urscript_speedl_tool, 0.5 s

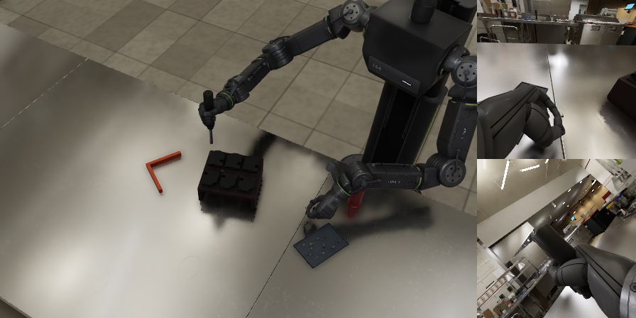R -88 1019 1009, 9 -7 -99, -99 -14 -8, 0, tips 30 55 86, 17 30 60, 5 28 60, -7 25 57, -18 24 55. L 217 1281 870, -57 75 32, 34 -14 93, 0, tips 15 -34 90, 16 -44 92, 6 -37 57, -8 -35 50, -18 -34 46. Base. Camera 1326, 0 76 65, 100 0 0

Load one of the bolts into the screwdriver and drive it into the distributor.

speedl(in_tool([0.000, -0.001, 0.000, 0.00, 0.00, 0.00]), a=5) # right
rq_move(255) # right
set_thumb([0.000, 0.000, 0.000]) # right
set_index([0.000, 0.000, 0.000]) # right
set_middle([0.000, 0.000, 0.000]) # right
set_ring([0.000, 0.000, 0.000]) # right
set_little([0.000, 0.000, 0.000]) # right
speedl(in_tool([0.002, -0.001, -0.021, -0.05, 0.36, -0.08]), a=5) # left
rq_move(254) # left
set_thumb([0.000, 0.000, 0.000]) # left
set_index([0.000, 0.000, 0.000]) # left
set_middle([0.000, 0.000, 0.000]) # left
set_ring([0.000, 0.000, 0.000]) # left
set_little([0.000, 0.000, 0.000]) # left
set_base([0.000, 0.000, 0.000])
